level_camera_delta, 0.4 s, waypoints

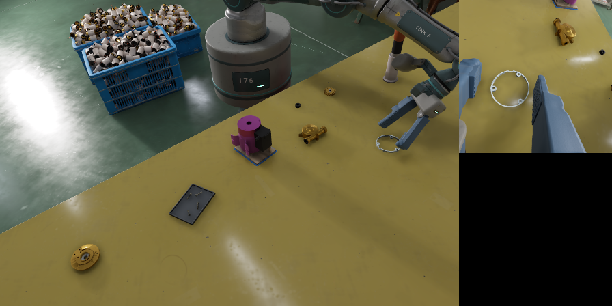R 357 733 787, -71 71 -2, -14 -11 98, 78. Base. Camera 781, -9 71 70, 99 13 0

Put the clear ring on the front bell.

R495520499500484500500 B500500500
